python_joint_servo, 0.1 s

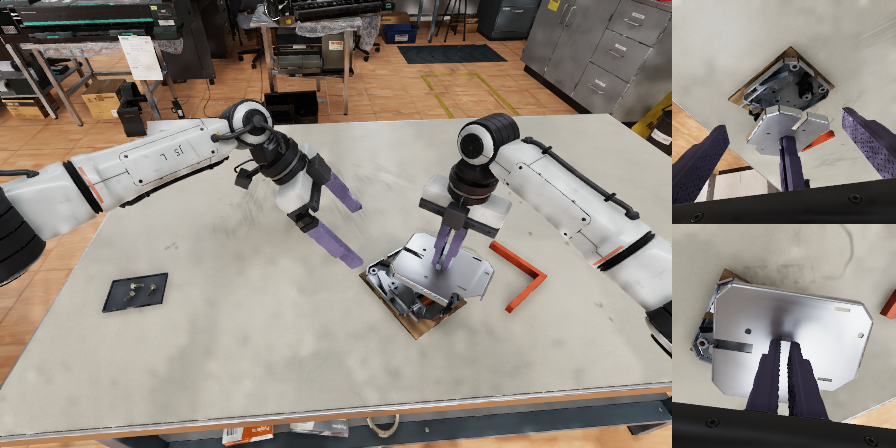R joints 60 23 -53 71 57 -101 69, 558 -184 863, -1 1 -100, -55 -84 0, 9. L joints 76 23 -79 68 -75 64 128, 565 -11 928, 0 -61 -79, 100 0 0, 128. Torso joints 383. Base. Camera 152 3 1355, 71 3 -70, 4 -100 0
right.servo_j([1.053, 0.396, -0.928, 1.234, 0.992, -1.770, 1.204])
right.gripper.move(0.009)
left.servo_j([1.325, 0.393, -1.386, 1.186, -1.308, 1.124, 2.227])
left.gripper.move(0.128)
torso.move(0.383)
base.move(0.000, 0.000, 0.000)

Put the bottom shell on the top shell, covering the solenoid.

right.servo_j([1.055, 0.339, -0.916, 1.196, 0.958, -1.772, 1.359])
right.gripper.move(0.000)
left.servo_j([1.325, 0.395, -1.386, 1.189, -1.308, 1.124, 2.228])
